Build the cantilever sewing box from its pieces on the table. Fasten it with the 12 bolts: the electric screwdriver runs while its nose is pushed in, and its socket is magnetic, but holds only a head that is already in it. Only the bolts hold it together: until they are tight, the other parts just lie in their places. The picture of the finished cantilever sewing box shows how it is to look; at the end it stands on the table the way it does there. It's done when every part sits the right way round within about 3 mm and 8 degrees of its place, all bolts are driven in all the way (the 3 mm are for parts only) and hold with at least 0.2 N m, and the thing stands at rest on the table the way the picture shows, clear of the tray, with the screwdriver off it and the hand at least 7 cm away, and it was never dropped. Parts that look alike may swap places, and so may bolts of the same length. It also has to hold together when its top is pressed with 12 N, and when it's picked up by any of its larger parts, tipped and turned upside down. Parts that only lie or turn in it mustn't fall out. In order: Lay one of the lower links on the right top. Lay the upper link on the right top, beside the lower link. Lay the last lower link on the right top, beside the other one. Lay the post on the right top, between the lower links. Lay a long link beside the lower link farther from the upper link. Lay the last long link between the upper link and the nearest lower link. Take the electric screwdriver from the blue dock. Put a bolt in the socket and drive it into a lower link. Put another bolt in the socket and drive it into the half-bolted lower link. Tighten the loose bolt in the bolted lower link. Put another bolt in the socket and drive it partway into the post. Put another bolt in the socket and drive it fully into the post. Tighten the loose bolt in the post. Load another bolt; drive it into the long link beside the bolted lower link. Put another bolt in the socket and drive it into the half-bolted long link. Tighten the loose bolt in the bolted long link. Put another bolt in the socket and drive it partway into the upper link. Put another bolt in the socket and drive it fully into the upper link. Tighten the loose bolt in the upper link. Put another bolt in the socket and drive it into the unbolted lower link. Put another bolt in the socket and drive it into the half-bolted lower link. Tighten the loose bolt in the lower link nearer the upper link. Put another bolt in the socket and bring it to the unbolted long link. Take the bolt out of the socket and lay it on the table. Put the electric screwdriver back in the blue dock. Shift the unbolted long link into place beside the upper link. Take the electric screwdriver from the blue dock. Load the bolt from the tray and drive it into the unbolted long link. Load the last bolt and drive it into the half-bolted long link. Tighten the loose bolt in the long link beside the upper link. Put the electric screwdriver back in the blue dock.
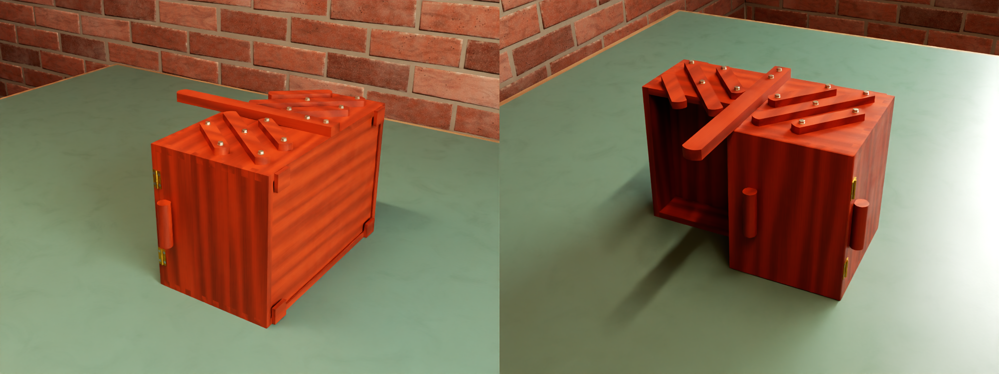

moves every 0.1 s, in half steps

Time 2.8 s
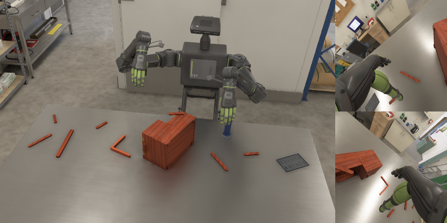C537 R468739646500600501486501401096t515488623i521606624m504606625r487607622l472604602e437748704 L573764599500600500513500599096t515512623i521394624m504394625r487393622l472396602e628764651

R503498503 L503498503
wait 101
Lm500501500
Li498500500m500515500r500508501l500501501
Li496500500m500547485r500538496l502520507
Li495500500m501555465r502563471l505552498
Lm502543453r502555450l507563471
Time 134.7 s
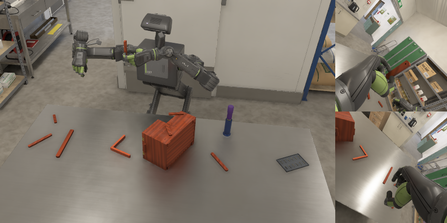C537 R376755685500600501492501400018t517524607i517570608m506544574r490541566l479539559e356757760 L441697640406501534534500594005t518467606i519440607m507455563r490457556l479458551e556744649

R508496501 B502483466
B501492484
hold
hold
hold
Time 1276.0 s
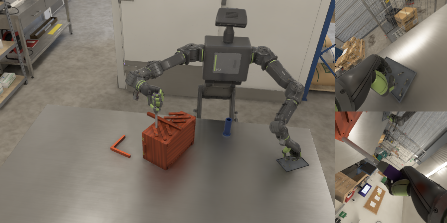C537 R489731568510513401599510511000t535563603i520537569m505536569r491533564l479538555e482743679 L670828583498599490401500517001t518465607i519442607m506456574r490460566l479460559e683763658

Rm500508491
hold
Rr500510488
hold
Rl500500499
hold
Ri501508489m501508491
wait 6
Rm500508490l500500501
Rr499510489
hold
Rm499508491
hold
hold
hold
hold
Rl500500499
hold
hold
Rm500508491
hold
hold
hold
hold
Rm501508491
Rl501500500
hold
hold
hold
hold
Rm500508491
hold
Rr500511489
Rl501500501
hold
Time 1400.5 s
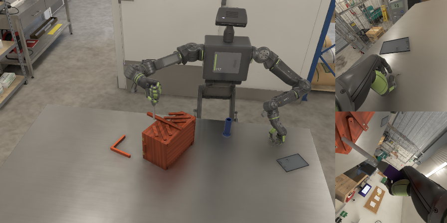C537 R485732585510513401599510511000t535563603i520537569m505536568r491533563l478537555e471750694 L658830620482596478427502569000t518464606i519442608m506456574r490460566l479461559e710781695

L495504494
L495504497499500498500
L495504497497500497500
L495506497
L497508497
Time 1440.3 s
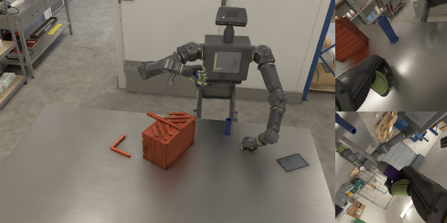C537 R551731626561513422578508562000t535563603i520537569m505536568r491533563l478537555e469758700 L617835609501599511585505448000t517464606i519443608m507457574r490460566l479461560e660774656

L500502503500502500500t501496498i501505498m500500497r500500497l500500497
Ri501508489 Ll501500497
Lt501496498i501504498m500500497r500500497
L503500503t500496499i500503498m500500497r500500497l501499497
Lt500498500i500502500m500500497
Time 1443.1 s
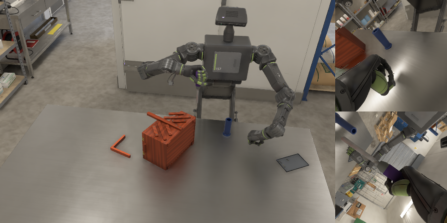C537 R551731626561513422578508562000t535563603i520537569m505536568r491533563l478537555e469758700 L629826614505599509579502439000t518460605i519447607m507455563r490457556l478458551e674773659

Rm500508491r499511490 L579514536499522498500
L550522523499514498500
L521528513
Rr499510489 L504526505
L501522502t500496498i500504498
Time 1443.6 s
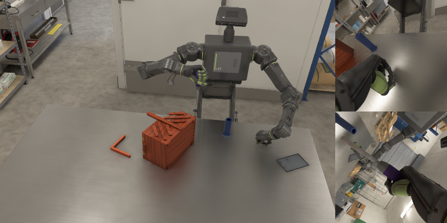C537 R552731626561513422578508562000t535563603i520537569m505536568r491533564l478537555e469758700 L641833619506599508573501431000t518460605i519447607m507455563r490457556l478458551e681775663

L501512502t500499499i500501499
Lt500501500i500499500
Rm501508491 Lt500504500i500497500
L501498502i500496500
Li500496500m500501503r500501502l500501502
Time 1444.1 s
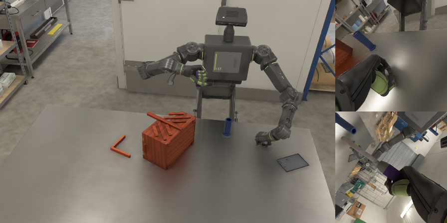C537 R552731626561513422578508562000t535563603i520537569m506536568r491533564l478537555e469758700 L641834619506599508573501431000t518463605i519444607m507455563r490457556l478458551e680776663

Ri501507488 Li499497500m500501506r500503504l501502503
Lt500501501r500502506l501502506
Rr499510488 Lm500500506r500500504l500500504
Lm500500506r500500503l500500502
Rm500508490 Lr500500502l500500502
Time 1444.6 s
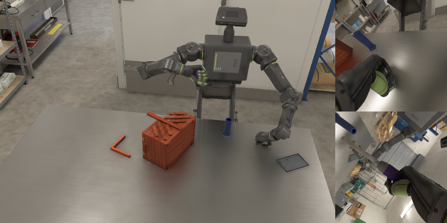C537 R552731626561513422578508562000t535563603i520537569m506536568r491533564l478537555e469758700 L641834619506599508573501431001t518465606i518441607m507456571r490459562l478460556e680776663

Lr500500502
Lr500500502
Lr500500502l500500501
hold
Rm499508491 Ll501500501
Ll501501501
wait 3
Rm500508491
L501496502
L501494502
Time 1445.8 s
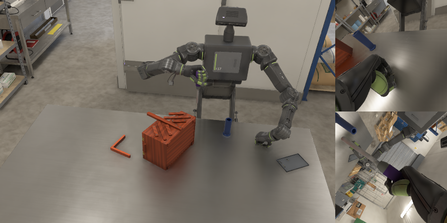C537 R552731626561513422578508562000t535563603i520537569m505536568r491533563l478537555e469758700 L641834619506599508573501431001t518465606i518441607m507456574r490459566l479461559e680776663

Ri501508489r500510489 L501490502e502490496
L501478502499496498500
L501470502499482498500
Rm501508491 L504476505497456503500
L508488506495436504500
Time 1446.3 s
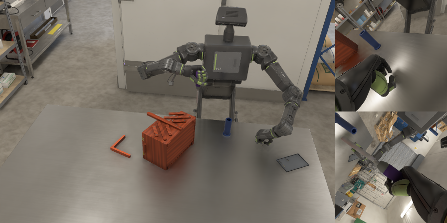C537 R551731626561513422578508562000t535563603i520537569m505536568r491533564l478537555e469758700 L641829619505600507583500444001t518465606i518441607m507456574r490459566l479461559e686775666

L508494506494428505500
L505496506495426507500
L505496506495426507500e566502565
Rm500508491 L505496506494426505500
Rr499510489 L506498508494424505500
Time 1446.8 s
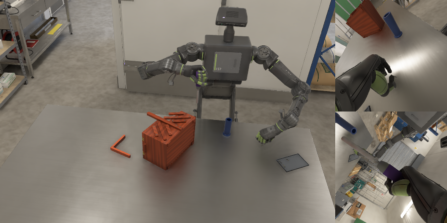C537 R552731626561513422578508562000t535563603i520537569m506536568r491533564l478537555e469758700 L642829620497600503600502509001t518465606i518441607m507456574r490459566l479461559e704776682

L506498508495426507500
L506500508496426508500
L505498506496426508500
L504498507498428510500
L504500507500430510500
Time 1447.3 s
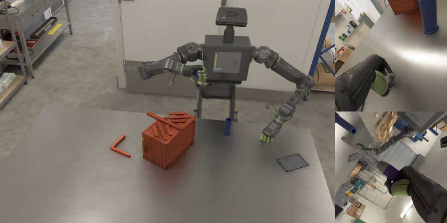C537 R552731626561513422578509562000t535563603i520537569m506536568r491533564l478537555e469758700 L643829621491600496571509570001t518465606i518441607m507456574r490459566l479461559e714774696

Rm499508491 L504500505502428512500
L504498505502426512500
L505498506503426513500
L507500505503426513500
L507500505506424513500
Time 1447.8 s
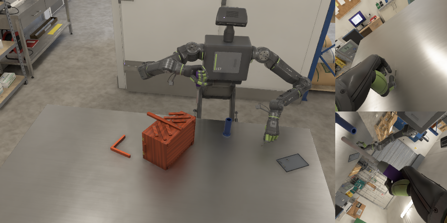C537 R552731626561513422578509562000t535563603i520537569m505536568r491533564l478537555e469758700 L644829622484598490511512599001t518465606i518441607m507456574r490459566l479461559e712783703

Rm500508491 L507500505506424513500
L507500505504426515500
L505500506504428515500
L505500506506434513500
L502500506506442511500
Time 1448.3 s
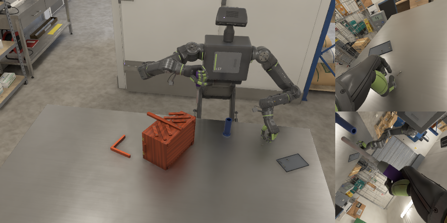C537 R552731626561513422578508562000t535563603i520537569m505536568r491533564l478537555e469758700 L645828623479596482451506587001t518465606i518441607m507456574r490459566l479461559e699798703

L502500506505458506500
L501500504504472505500
Rm501508491 L501500502503486503500
Rr499510488 L501500502
hold
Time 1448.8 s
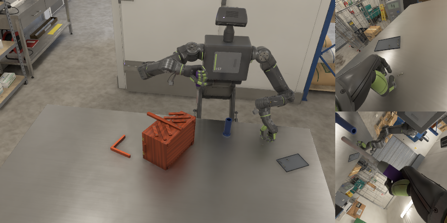C537 R552731626561513422578508562000t535563603i520537569m506536568r491533563l478537555e469758700 L646829623479596479428500569001t518465606i518441607m507456574r490459566l479461559e692803702

hold
hold
hold
Rm500508491
hold
hold
hold
hold
Rr499510489
hold
hold
Rm499508491
hold
hold
hold
hold
hold
Rm500508491
hold
hold
hold
Ri502507488m501508491
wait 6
Rm500508491
Ri501507489
hold
hold
hold
hold
Rm499508491 L501498502499498498500
L500500500
L497500500
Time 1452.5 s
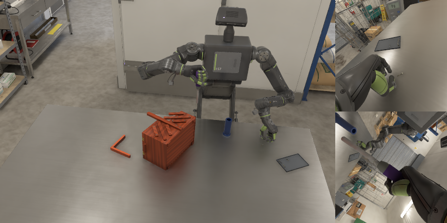C537 R552731626561513422578508562000t535563603i520537569m505536568r491533563l478537555e469758700 L645829623480596479427501569001t518465606i518441607m507456574r490459566l479461559e692803702

L496502498
L496504495499498498500
L495504494
Rm500508491 L493504495497498500500
L493502495497498500500
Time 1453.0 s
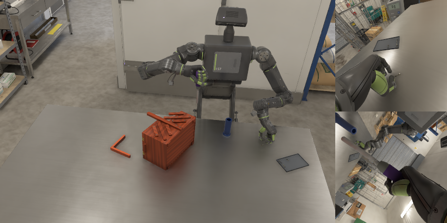C537 R552731626561513422578508562000t535563603i520537569m505536568r491533563l478537555e469758700 L644830622481596477427502568001t518465606i518441607m507456574r490459566l479461559e690804701

L495504497499498498500
L495504494499498498500
L495506494499498498500
Rm501508491 L495506494499498498500
L496506495499498498500e495498494
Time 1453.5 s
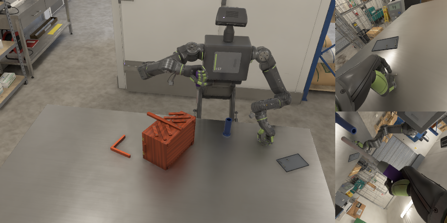C537 R552731626561513422578508562000t535563603i520537569m506536568r491533563l478537555e469758700 L642832620483596476425504566001t518465606i518441607m507456574r490459566l479461559e687805699

L496506498
L497506500
L498508501
Ri501508489 L501506502
L503504503
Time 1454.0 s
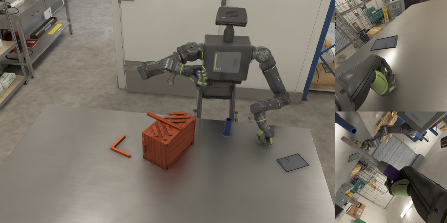C537 R551731626561513422578508562000t535563603i520537569m506536568r491533563l478537555e469758700 L641834619484596476425504566001t518465606i518441607m507456574r490459566l479461559e686805699

L503504503
Rm500508491
L501498502
hold
hold
hold
Rm499508491
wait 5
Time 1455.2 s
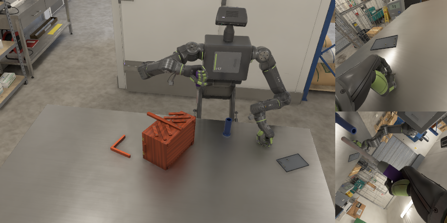C537 R552731626561513422578508562000t535563603i520537569m505536568r491533563l478537555e469758700 L642835619484596476425504566001t518464606i518441607m507456574r490459566l479461559e686805699

L503500500497500500500t499500500
Rm500508491 L503502500t499499500i500502500
Lt500499500i500501500
Lt501495498i501504498m500500498r500500498l500499498
Rm501508490 Lt501492496i501507496m500500497r500500497l500500497
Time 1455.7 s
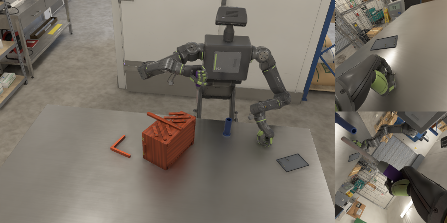C537 R551731626561513422578508562000t535563603i520537569m505536568r491533563l478537555e469758700 L642835619484595475425505566000t518462605i519444606m507456573r490459565l479461558e686806700

L503502500t501492496m500500497l501500497
Rr500511489 L501500502t500495498m500500497r500500497l501500497
Lt500498500i500502500m500500497r500500497
Lt500497499i501504499m500500497l500500498
Rm500508491 Lt501493496i502508496m500500497r500500497l500500498
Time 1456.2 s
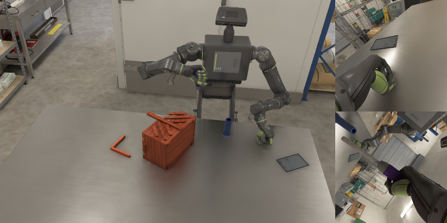C537 R551731626561513422578508562000t535563603i520537569m506536568r491533564l478537555e469758700 L642835619484595475425505566000t518459604i519446606m507456568r490460560l479461555e686806700

Lt501491495i502509495m500500497l500500498
Lt501490494i501510494m500500497r500499497l500499498
Lm500500497
Rr499510489 Lm500499498l500499499
Li500510494m500499498r500499499l500499499
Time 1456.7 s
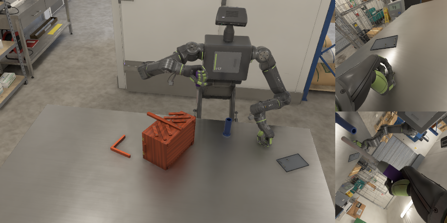C537 R551731626561513422578508562000t535563603i520537569m506536568r491533564l478537555e469758700 L642835619484595475425505566000t518459605i521446606m507456564r490459557l479460552e686806700

Lr500499499
Ll500499499
Lr499499499
hold
Rm499508491
Rr499510489
hold
Ri501507488
hold
hold
Rm500508491
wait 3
Rm501508491
hold
hold
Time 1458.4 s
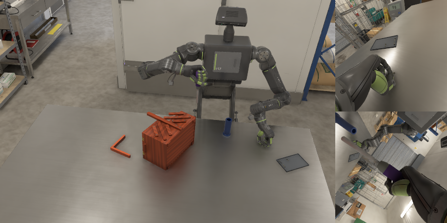C537 R551731626561513422578508562000t535563603i520537569m506536568r491533564l478537555e469758700 L642835619484595475425505566000t518459605i519446606m507455563r489458556l478458551e686806700

R506498501
R513496497 L501496502
R524496491502500499500 L501490502500498500500
R538496484 L501482502
R549496478503500497500m500508491 L501472502498502501500
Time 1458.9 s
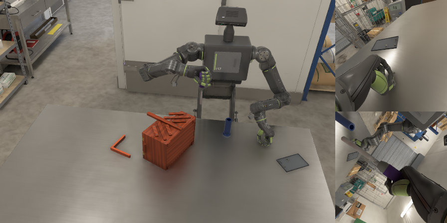C537 R558731622561513422578507562000t535563603i520537569m506536568r491533564l478537555e471758696 L642833619484595475425505566000t518459605i519446607m507455563r489458556l478458551e686806699

R558496473503500497500 L500456500498510507500t503490495
R564496471502500496500 L495444497497520513500
R565496469502500496500 L491452495496530517500
R564498471502500496500 L491464495494536521500
R564496471502500496500 L489470493494538524500t502490494e552468519
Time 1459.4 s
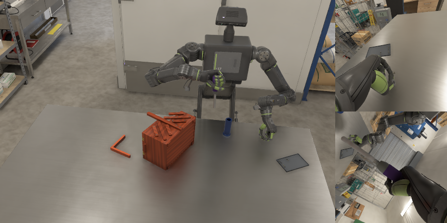C537 R574731613562511422578503563000t535563603i520537569m506536568r491533564l478537555e481759683 L639821618465591478443498582000t519459605i519446607m507455563r489458556l478458551e693801700

R565496469503500497500 L489472493492540525500
R565496469503502497500i502507489m499508491 L488474492492540525500
R564498468503502495500 L486476493492538525500
R563498469503500495500 L486474493492538525500
R561498470502500496500 L485474491493538526500
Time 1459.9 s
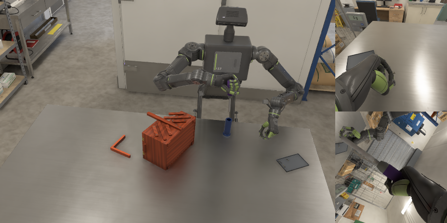C537 R592731604562511422578498562000t535563603i520537569m505536568r491533564l478537555e494758671 L634814616440579490477495597000t519459605i519446607m507455563r489458556l478458551e704792704

R563496469502500496500 L484472490493536529500
R563496469502500496500 L482474491493532532500
R564498471503500497500 L478474489492526538500
R562500472503500495500i501508489 L477474488493520542500
R560508472503502495500m500508491 L475476489497510544500
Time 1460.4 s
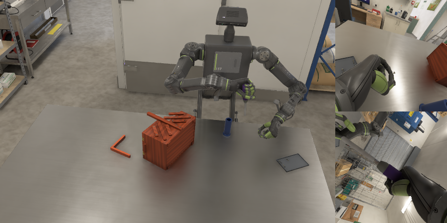C537 R610732594563510423578493562000t535563603i520537569m505536568r491533564l478537555e510757662 L628807613416554503503498600000t519459605i519447607m507455563r489458556l478458551e707789702

R552524475505502493500 L475476489500500544500
R535542486504500492500 L474480493503492544500
R516558497504500492500 L475482495503488544500t501490494
R504556502504500492500 L472484495504486543500
R501542504503500495500m501508490 L474484493506486542500
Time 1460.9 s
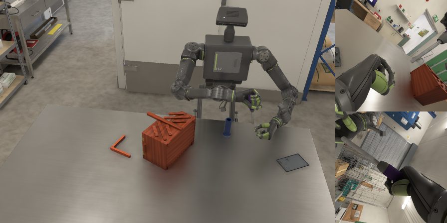C537 R617745591563508423577486562000t535563603i520537569m505536568r491533564l478537555e518767662 L621801610401516496495494600000t519459605i519447607m507455563r489458556l478458551e698799705

R501526504 L478480495505488535500
R501512504 L482478497505490525500
R501506504 L486480499503494513500
R501504504 L492484499
Rm500508491 L496486501498500501500i502510493
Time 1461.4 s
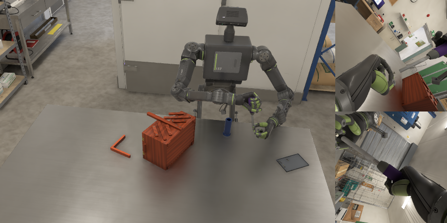C537 R618749592563508423577486562000t535563603i520537569m506536568r491533564l478537555e519770663 L617796609400501491491490599000t519459605i519447607m507455563r489458556l478458551e693804707

R497500503r498510488 L497490503
R497498503
hold
hold
Rr499510489 L498498501i501511492
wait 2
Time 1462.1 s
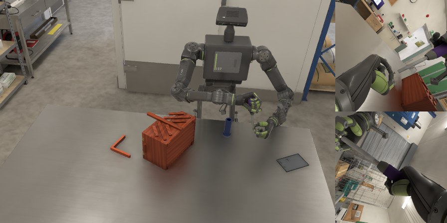C537 R618749592563508423577486562000t535563603i520537569m506536568r490533563l478537555e519770663 L617795609400501491491490599000t519459605i520447607m507455563r489458556l478458551e693804707

hold
hold
Rr500510489
hold
Rm499508491
hold
hold
Rm500508491
hold
hold
hold
hold
hold
hold
hold
Rr499510489
hold
hold
hold
hold
Rm501508491
hold
Lt501490495
hold
Rm500508491
Ri501507489
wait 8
Rm499508491
hold
hold
hold
Rm500508491
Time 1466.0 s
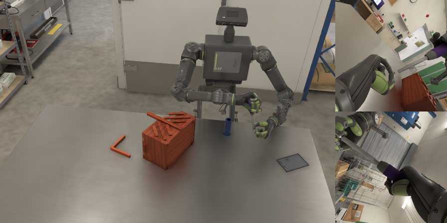C537 R618749592563508423577486562000t535563603i520537569m505536568r491533563l478537555e519770663 L617795609400501491491490599000t519459605i520446607m507455563r489458556l478458551e693804707

L498492504499502493500
L498486504499502483500
L497484503500502484500
L497488503
R497496503502500499500 L497492503
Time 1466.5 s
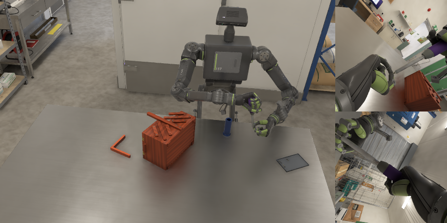C537 R618749592563508423577485562000t535563603i520537569m505536568r491533563l478537555e519770663 L617793609401509492491491599000t519459605i520446607m507455563r489458556l478458551e698799704

L497494503
L497494503
Rm501508491 L497494503t501491495
L497492503
R500498503 L496490501
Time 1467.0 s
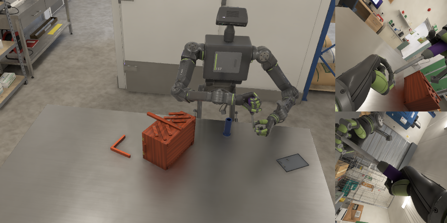C537 R618749592563508423577485562000t535563603i520537569m506536568r491533563l478537555e519770663 L617793609401509492491491599000t519459605i520446607m507455563r489458556l478458551e698799704

hold
hold
Rm500508491
hold
hold
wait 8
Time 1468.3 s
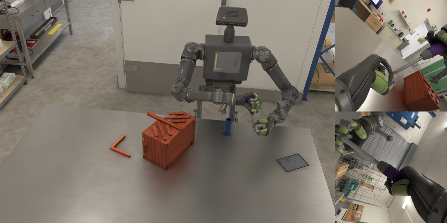C537 R618749592563508423577485562000t535563603i520537569m506536568r491533563l478537555e519770663 L617792609401509492491491599000t518459605i520446607m507455563r489458556l478458551e698799703

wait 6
Rm499508491
hold
R497496503 Lt502491495
Rm500508491
hold
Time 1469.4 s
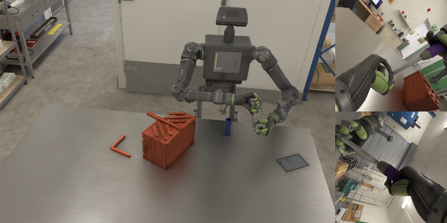C537 R618749592563508423577485562000t535563603i520537569m505536568r491533563l478537555e519771663 L617792609401509492491491599000t519459605i520446607m507455563r489458556l478458551e698799703

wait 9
Rm501508491
hold
hold
hold
Rm500508491 Lt502491495
hold
hold
hold
Li502511491
hold
hold
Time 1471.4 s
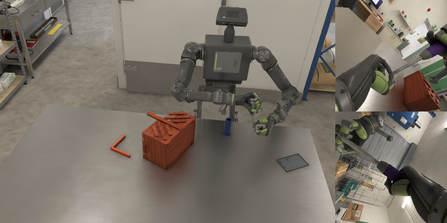C537 R618749592563508423577485562000t535563603i520537569m505536568r491533563l478537555e519770663 L617792609401509492491491599000t520459605i519447607m507455563r489458556l478458551e698799703

Li503511492
hold
hold
hold
Rm499508491
hold
hold
Rm500508491
hold
hold
hold
Lt501491495
hold
hold
hold
Li503511491
hold
Rm501508491
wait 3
Rm500508491
hold
hold
Lt500491495
Rr498510489
hold
hold
Rr499510489 L497496503
L497492503
L497490503
L497490503
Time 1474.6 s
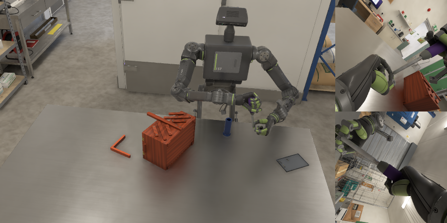C537 R618749592563508423577485562000t535563603i520537569m506536568r490533563l478537555e519770663 L616791609401509492491491599000t519459605i519446607m507455563r489458556l478458551e698798703

L496490501
L496488501
Rm500508491r500510489 L497488503
L497488503t502491496
hold
